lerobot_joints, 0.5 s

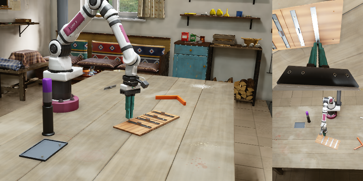R joints 13 39 110 -9 37 -169, 373 -86 798, 0 0 -100, -55 -84 0, 5. Camera 752 -1339 1242, -26 93 -25, 96 28 4
{"j1.pos": 13.0, "j2.pos": 39.0, "j3.pos": 109.6, "j4.pos": -9.4, "j5.pos": 36.7, "j6.pos": -169.1, "grip.pos": 6}

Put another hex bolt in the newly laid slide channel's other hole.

{"j1.pos": 13.4, "j2.pos": 40.7, "j3.pos": 107.9, "j4.pos": -9.4, "j5.pos": 36.5, "j6.pos": -169.5, "grip.pos": 0}
